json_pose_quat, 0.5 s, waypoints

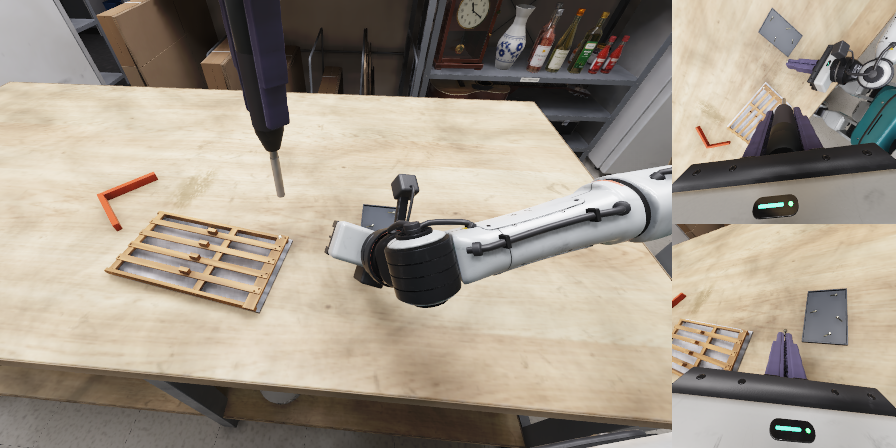R 476 -90 74, 70 12 -70, -22 -90 -37, 3. L 466 11 341, 0 0 -100, -88 -47 0, 36. Base. Camera 148 -13 494, 66 -11 -74, -16 -99 0
{"right": {"position": [0.476, -0.090, 0.074], "rotation": [0.136, -0.905, 0.175, -0.363], "gripper": 0.003}, "left": {"position": [0.466, 0.011, 0.341], "rotation": [0.002, -0.857, 0.515, 0.001], "gripper": 0.036}, "base": [0.000, 0.000, 0.000]}

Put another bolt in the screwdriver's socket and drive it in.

{"right": {"position": [0.455, -0.050, 0.089], "rotation": [0.140, -0.814, -0.167, -0.538], "gripper": 0.005}, "left": {"position": [0.466, 0.011, 0.343], "rotation": [0.002, -0.857, 0.516, 0.001], "gripper": 0.026}}
